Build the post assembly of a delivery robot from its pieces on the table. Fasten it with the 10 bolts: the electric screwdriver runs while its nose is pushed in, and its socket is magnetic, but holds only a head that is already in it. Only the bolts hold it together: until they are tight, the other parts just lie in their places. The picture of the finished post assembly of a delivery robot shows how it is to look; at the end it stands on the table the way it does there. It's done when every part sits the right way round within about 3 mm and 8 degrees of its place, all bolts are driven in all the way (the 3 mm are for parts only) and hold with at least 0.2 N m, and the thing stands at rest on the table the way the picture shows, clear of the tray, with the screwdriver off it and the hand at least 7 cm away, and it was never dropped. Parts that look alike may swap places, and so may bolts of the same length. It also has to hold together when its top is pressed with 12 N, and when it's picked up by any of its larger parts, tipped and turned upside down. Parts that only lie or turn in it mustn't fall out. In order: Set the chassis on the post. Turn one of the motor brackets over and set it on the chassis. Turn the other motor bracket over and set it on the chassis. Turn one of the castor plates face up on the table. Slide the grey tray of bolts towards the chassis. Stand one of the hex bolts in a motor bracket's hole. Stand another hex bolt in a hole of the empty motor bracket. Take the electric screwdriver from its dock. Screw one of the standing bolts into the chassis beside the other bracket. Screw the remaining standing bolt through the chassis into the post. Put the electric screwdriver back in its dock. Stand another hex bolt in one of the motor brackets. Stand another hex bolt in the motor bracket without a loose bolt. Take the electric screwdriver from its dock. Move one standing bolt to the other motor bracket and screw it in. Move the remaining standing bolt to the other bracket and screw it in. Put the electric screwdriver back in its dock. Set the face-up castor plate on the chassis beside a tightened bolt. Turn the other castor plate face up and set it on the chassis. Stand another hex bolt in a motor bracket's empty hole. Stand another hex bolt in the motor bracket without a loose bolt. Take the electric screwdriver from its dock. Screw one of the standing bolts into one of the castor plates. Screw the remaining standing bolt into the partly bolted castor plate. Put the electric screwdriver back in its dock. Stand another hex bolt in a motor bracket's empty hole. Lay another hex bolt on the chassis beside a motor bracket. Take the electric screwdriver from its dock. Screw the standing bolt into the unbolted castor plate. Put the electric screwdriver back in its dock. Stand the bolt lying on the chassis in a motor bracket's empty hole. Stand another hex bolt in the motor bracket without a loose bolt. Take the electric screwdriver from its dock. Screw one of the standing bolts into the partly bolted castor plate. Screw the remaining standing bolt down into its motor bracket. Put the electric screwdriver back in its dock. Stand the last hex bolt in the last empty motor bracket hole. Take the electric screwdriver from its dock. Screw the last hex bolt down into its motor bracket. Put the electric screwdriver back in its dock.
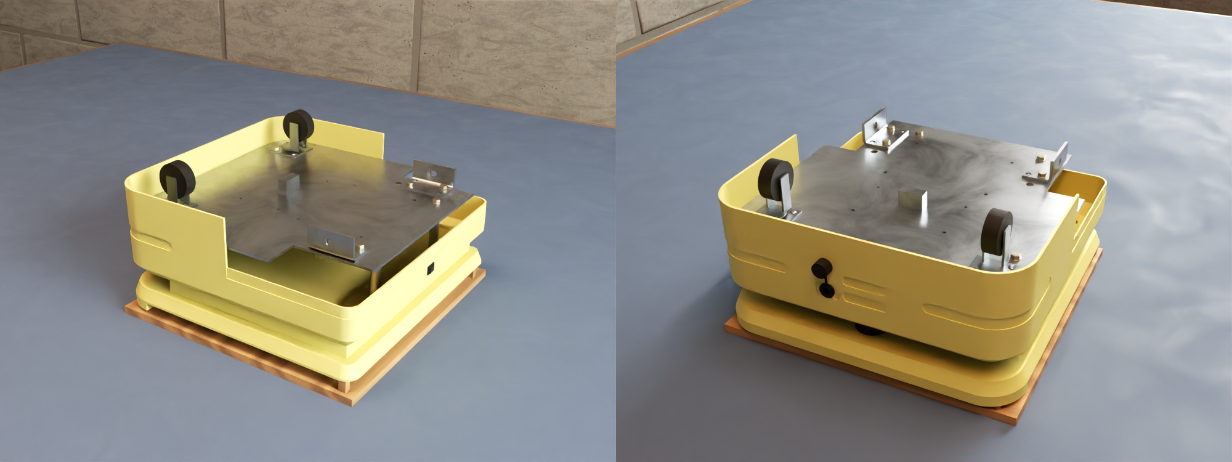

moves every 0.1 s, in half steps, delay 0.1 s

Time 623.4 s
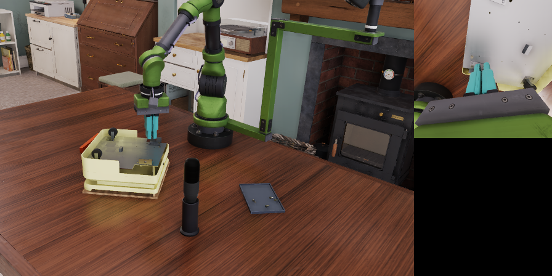C524 R464625529498600503406499465006e505523577

hold
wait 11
R498502499
R499506497
R499508497
R500508500
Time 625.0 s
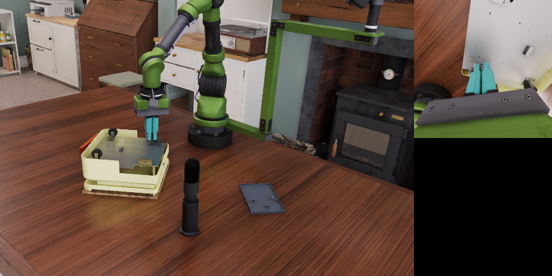C524 R464626529498600503407499464006e504523576

R500508500
R500510500
R500510500
R500508500
R500508500
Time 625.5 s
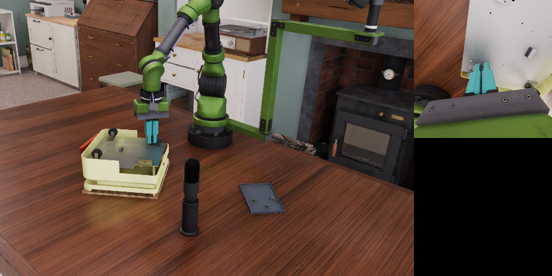C524 R464628528498600503407499464006e504523575

R501510498
R501508498
R501506498
R501504498
R501504498
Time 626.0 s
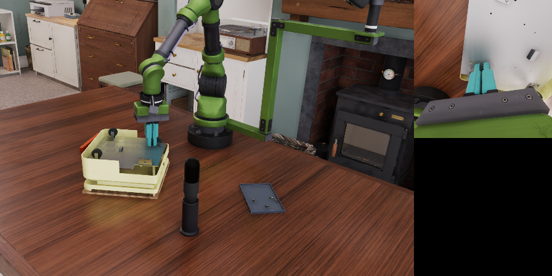C524 R464630528498600503407499464006e503524573

hold
R501504498
hold
R500500500
hold
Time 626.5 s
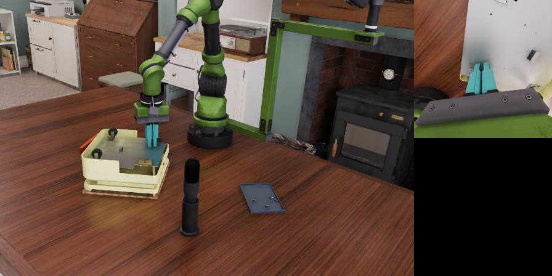C524 R464630528498600503406499465006e503524573

hold
hold
hold
hold
hold
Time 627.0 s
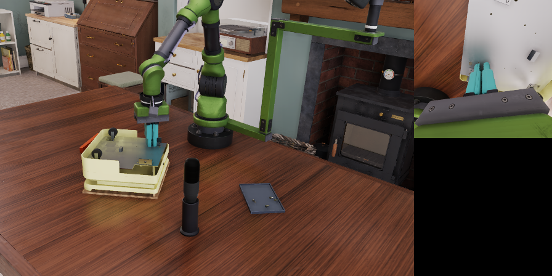C524 R464630528498600503407499464006e503524573

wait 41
R500500500500500500515
R500500500500500500504
R500496500
R500476500
R501452496500496500500
R502440484499484504500
